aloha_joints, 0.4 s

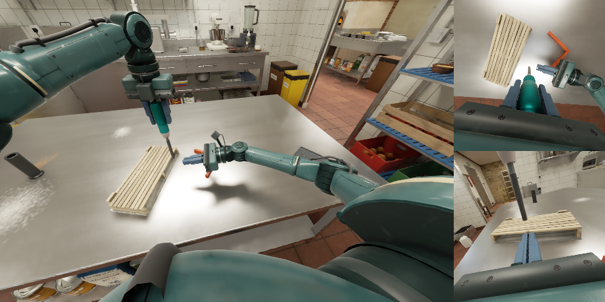R joints 47 36 -64 81 143 -35 89, 542 -28 89, 27 95 -16, 96 -27 1, 2. L joints 102 3 -84 53 95 -103 35, 554 13 273, 0 0 -100, -27 -96 0, 35. Torso joints 332. Base. Head -21 42. Camera 108 -30 506, 69 -26 -67, -35 -93 0
[1.779, 0.055, -1.461, 0.919, 1.666, -1.795, 0.615, 0.31, 0.816, 0.633, -1.123, 1.408, 2.490, -0.610, 1.545, 0.02, 0.332, 0.000, 0.000, 0.000, -0.363, 0.733]

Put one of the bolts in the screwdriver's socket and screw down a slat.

[1.780, 0.056, -1.460, 0.919, 1.666, -1.796, 0.615, 0.00, 0.842, 0.595, -1.143, 1.388, 2.474, -0.591, 1.575, 0.00, 0.332, 0.000, 0.000, 0.000, -0.362, 0.733]
